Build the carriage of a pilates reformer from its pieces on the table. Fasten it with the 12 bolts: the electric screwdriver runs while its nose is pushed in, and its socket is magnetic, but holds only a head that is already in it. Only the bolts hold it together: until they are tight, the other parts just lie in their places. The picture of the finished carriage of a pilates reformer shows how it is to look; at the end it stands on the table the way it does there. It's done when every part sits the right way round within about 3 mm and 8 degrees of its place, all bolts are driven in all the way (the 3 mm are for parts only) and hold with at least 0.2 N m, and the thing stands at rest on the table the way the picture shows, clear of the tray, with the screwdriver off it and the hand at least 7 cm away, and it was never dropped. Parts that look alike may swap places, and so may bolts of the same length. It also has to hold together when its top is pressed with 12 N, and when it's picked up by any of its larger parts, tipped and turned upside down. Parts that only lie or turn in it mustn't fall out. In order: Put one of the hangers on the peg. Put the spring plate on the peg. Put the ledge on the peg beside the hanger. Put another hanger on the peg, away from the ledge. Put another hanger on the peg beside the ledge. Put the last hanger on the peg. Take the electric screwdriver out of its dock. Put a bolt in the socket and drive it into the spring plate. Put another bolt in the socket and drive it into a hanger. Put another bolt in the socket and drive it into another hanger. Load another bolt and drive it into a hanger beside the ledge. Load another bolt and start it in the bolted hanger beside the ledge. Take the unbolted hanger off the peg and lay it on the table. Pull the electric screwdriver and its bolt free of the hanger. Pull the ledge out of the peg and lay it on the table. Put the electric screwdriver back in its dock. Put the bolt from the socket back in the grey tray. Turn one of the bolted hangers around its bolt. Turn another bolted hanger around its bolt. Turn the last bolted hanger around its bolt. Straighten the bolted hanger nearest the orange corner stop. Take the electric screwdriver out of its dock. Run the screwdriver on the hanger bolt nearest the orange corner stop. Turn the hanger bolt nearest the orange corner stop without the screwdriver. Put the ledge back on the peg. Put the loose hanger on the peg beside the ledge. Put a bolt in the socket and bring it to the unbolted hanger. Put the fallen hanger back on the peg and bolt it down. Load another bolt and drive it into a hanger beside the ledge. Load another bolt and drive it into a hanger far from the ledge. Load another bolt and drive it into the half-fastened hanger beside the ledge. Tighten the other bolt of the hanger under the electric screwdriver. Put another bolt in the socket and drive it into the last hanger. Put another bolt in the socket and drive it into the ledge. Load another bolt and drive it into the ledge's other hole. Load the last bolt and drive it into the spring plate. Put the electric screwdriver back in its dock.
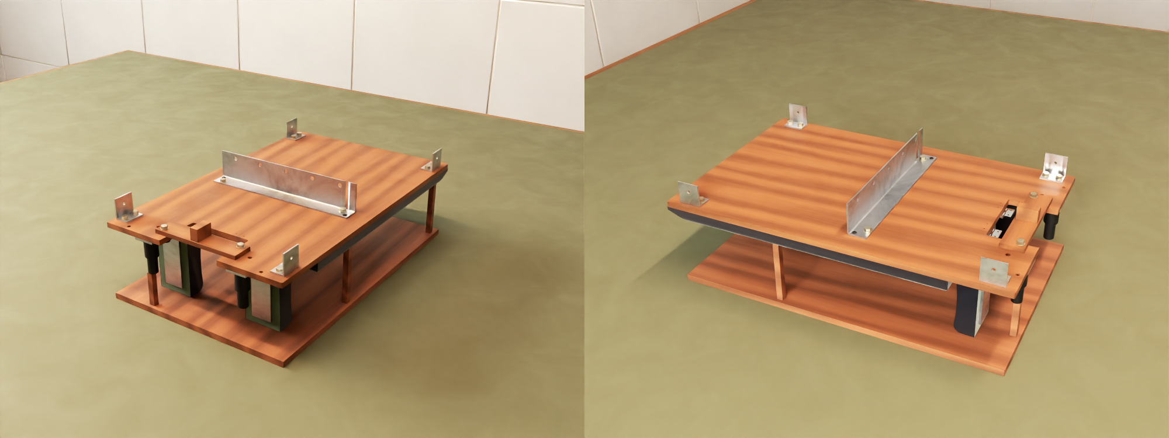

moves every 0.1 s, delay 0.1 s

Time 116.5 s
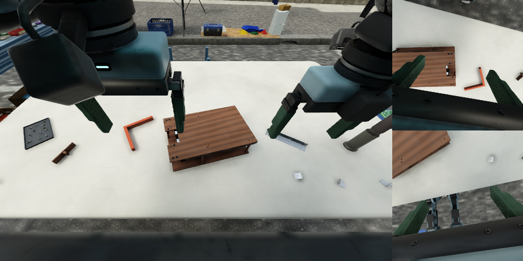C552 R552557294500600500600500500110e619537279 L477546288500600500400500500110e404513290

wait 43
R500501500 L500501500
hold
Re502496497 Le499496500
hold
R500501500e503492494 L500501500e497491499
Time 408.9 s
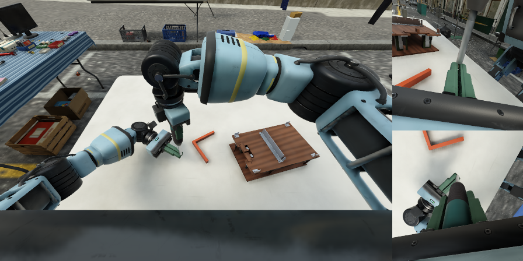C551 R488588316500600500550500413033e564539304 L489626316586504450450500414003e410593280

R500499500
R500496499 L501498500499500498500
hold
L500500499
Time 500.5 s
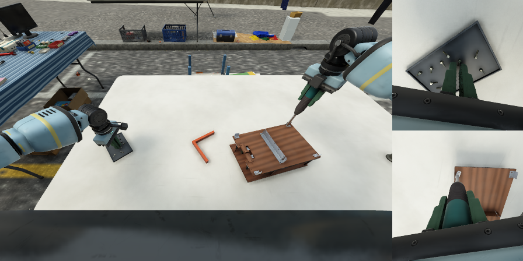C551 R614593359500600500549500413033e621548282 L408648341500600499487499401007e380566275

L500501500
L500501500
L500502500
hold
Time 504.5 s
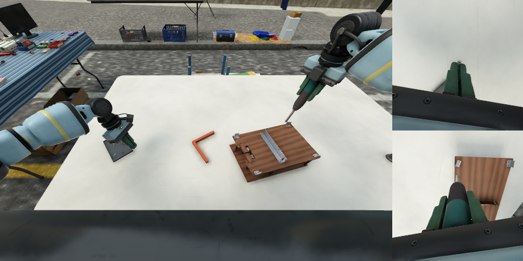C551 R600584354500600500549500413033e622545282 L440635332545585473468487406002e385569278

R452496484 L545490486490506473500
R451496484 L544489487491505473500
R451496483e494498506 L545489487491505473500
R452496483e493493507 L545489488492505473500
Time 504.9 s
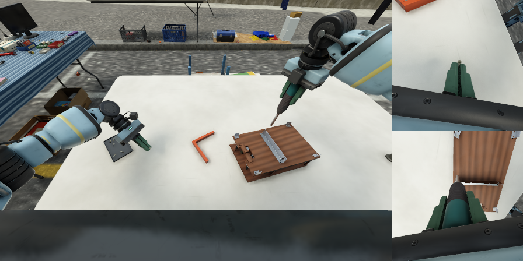C551 R580583347500600500549500413033e620546284 L460631326571556458455490411002e392578280

R452496483 L545488487492504474500
R451495483 L545487488493503475500e524520502
R452496483e484490511 L544489487494502478500
R453496484 L540491487495501482500
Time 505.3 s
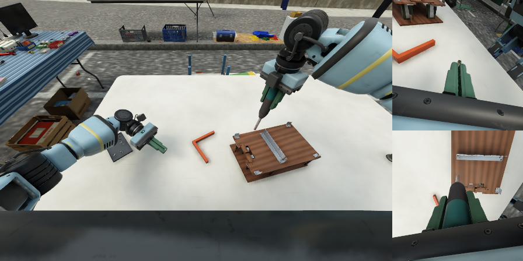C551 R561581341500600500549500413033e614543288 L476626321583527451450497414002e402587281

R453496484 L534495488496500488500
R452498483 L525499490498500493500
R452495484e474495515 L515499493
R452495485e472487514 L507501496
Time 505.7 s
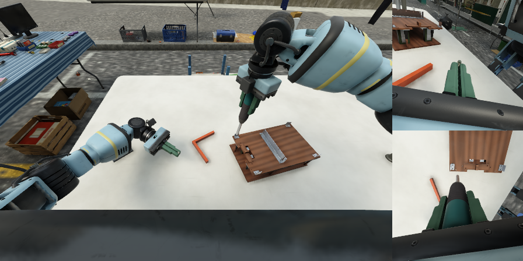C551 R541581335500600500549500413033e604542294 L488625317585515450449500414002e407592280

R452496484e471484513 L503501498
R451495484
R452496483
R452495483
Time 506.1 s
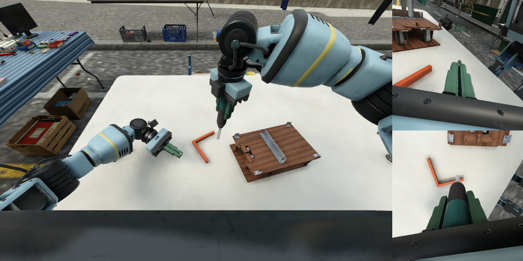C551 R520579328500600500549500413033e590537300 L489625316585515450449500414002e407592279

R452496483
R452496484
R453496485
R459499487
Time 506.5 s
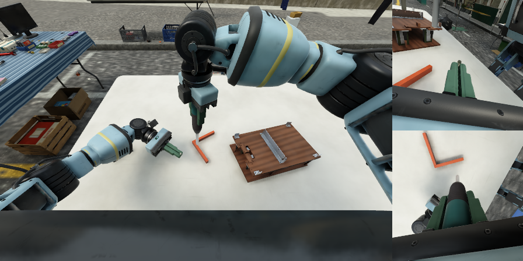C551 R497578320500600500549500413033e573536303 L489625316585515450449500414002e407592279

R468502489
R479504492
R490505496
R497504499
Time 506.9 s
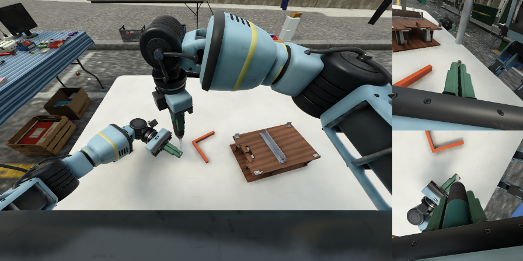C551 R489580317500600500549500413033e564536303 L489625316585515450449500414002e407592279

R500502500500499500500
R500501500
hold
hold
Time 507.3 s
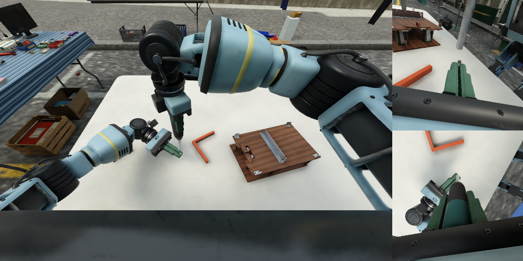C551 R489581317500600500550500413033e564537303 L489625316585515450449500414002e407592279

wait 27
R500499499
R498500498
R497503498
R496507498
R497509498
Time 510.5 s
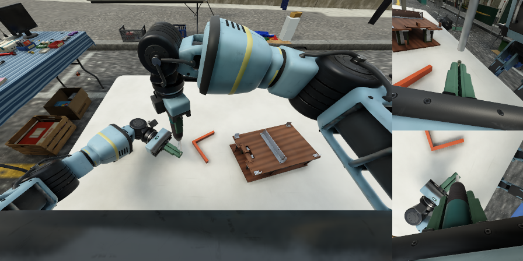C551 R488582317500600500550500413033e563538303 L488625316585515450449500414002e407592279

R499506499
R501503500
R501502500
R500502500
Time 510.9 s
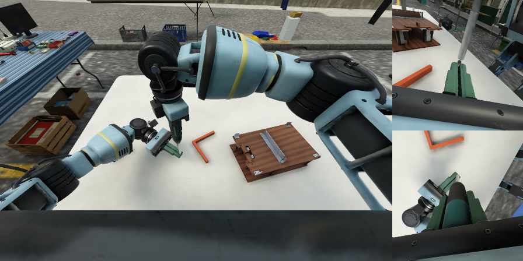C551 R488585316500600500550500413033e563539303 L489625316585515450449500414002e407592279

R500501500
R500502500
R500504500
R500505500
